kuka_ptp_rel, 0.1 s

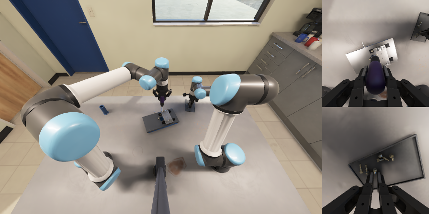R joints -1 20 115 127 91 124, 544 -301 791, -16 -1 -99, 80 -58 -12, 8. L joints 35 11 92 104 89 35, 447 -19 1018, 1 -1 -100, 0 -100 1, 34. Camera -86 -1 1616, 60 -1 -80, -1 -100 0

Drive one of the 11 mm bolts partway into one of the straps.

R: PTP_REL {A1 0.05, A2 -0.24, A3 0.71, A4 1.46, A5 -0.01, A6 0.06}
R: GRIP(9.0)
L: PTP_REL {A1 0.00, A2 0.03, A3 0.11, A4 0.14, A5 0.00, A6 0.00}
L: GRIP(24.6)
